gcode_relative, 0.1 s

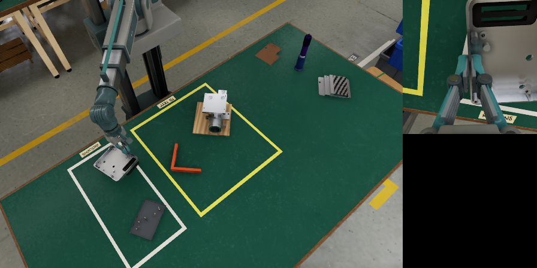R 539 -387 81, 19 3 -98, 28 -96 2, 3. Base. Camera 1283 -489 1185, -45 31 -84, 62 78 -5

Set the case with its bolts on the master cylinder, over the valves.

G91 G1 X1.4 Y8.5 Z2.7 A-0.6 B0.1 C3.9 S0.0
